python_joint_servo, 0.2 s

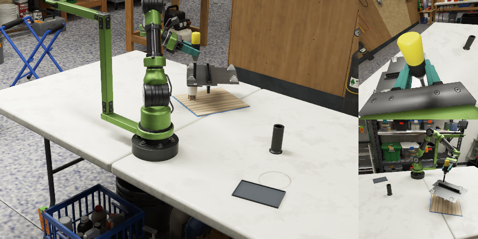R joints -50 20 -2 106 -96 99 -85, 393 143 1013, 59 -70 -40, -76 -65 1, 35. Camera -1131 -1054 1618, 69 58 -43, 65 -76 3
arm.servo_j([-0.869, 0.340, -0.034, 1.859, -1.680, 1.727, -1.477])
arm.gripper.move(0.035)

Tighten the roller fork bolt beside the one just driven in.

arm.servo_j([-0.866, 0.344, -0.031, 1.865, -1.676, 1.717, -1.459])
arm.gripper.move(0.025)
